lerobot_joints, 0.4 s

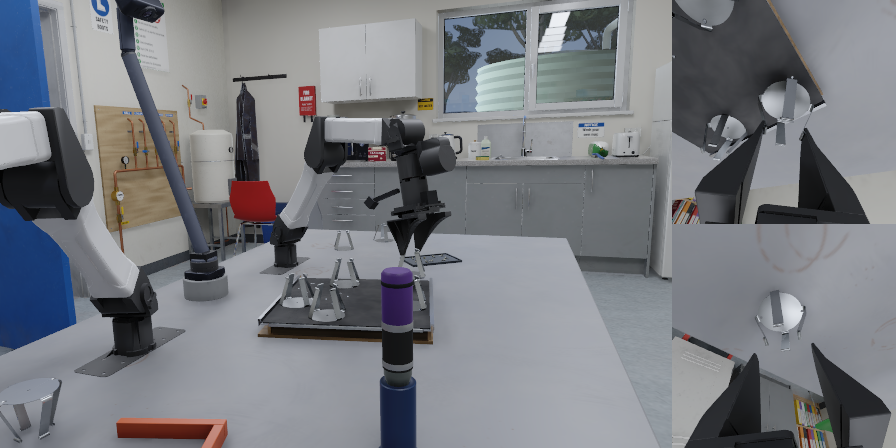R joints -71 41 56 72 81 -35, 208 -733 84, 21 -13 -97, 57 82 1, 60. L joints 27 38 55 74 88 -9, 456 100 110, 18 -14 -97, 59 81 -1, 43. Camera 672 -941 344, -34 93 -16, 94 34 -3
{"right_j1.pos": -71.2, "right_j2.pos": 41.3, "right_j3.pos": 55.8, "right_j4.pos": 71.6, "right_j5.pos": 81.1, "right_j6.pos": -35.4, "right_grip.pos": 79, "left_j1.pos": 26.8, "left_j2.pos": 38.4, "left_j3.pos": 54.8, "left_j4.pos": 74.0, "left_j5.pos": 87.6, "left_j6.pos": -8.8, "left_grip.pos": 57}

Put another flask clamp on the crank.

{"right_j1.pos": -71.2, "right_j2.pos": 41.3, "right_j3.pos": 55.8, "right_j4.pos": 71.6, "right_j5.pos": 81.1, "right_j6.pos": -35.4, "right_grip.pos": 79, "left_j1.pos": 26.8, "left_j2.pos": 38.3, "left_j3.pos": 55.1, "left_j4.pos": 73.3, "left_j5.pos": 87.9, "left_j6.pos": -8.4, "left_grip.pos": 44}
